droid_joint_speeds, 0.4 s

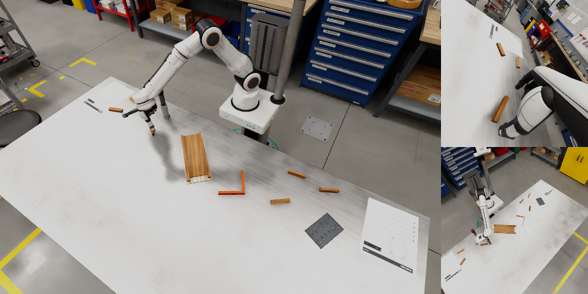R joints 33 31 99 -64 73 91, 455 -416 839, -9 5 -99, -51 -86 0, 79, tips 21 -2 176, 21 135 178, 9 62 106, -14 57 94, -30 55 84. Torso joints 467. Base. Camera 1092 464 1847, -53 -33 -78, -52 85 0

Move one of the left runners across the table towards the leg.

[-0.02, 0.10, -0.03, 0.01, 0.01, 0.13, 0.41, 0.000, 0.000, 0.000, 0.000, 0.000, 0.000, 0.000, 0.000, 0.000, 0.000, 0.000, 0.000, 0.000, 0.000, 0.000, 0.000, 0.000, 0.000, 0.000]
